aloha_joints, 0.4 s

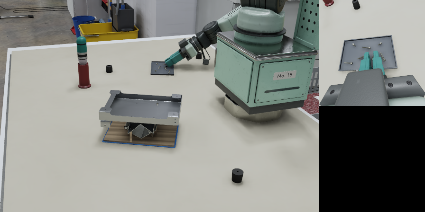R joints 140 91 50 114 -23 5 -91, 150 -445 23, 80 -18 -57, -22 -97 0, 10. Camera 674 1009 591, -28 -85 -45, -95 31 2
[2.440, 1.592, 0.877, 1.996, -0.396, 0.086, -1.586, 0.11]

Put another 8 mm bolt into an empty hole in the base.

[2.434, 1.593, 0.877, 1.995, -0.394, 0.082, -1.584, 0.11]
